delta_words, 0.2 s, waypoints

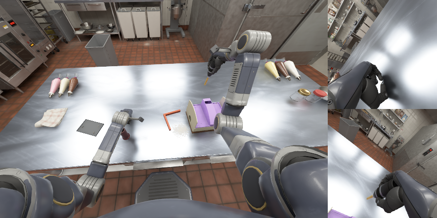R 257 345 517, -1 99 14, -7 -14 99, 28, tips 15 27 124, 23 69 125, 6 69 124, -10 43 56, -22 41 51. L -246 679 403, -19 98 1, 3 2 -100, 3, tips 17 -34 106, 18 -60 107, 6 -43 74, -10 -40 66, -21 -39 59. Base. Camera 676, 0 80 59, 100 0 0

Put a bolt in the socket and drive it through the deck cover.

R up 1 tipaway 0 close 15t503529489i499485495m500485493r500500500l501499501 L down 5 near 1 tipaway 0 open 1t500500500i500499500m500500500l500500500 B500500500
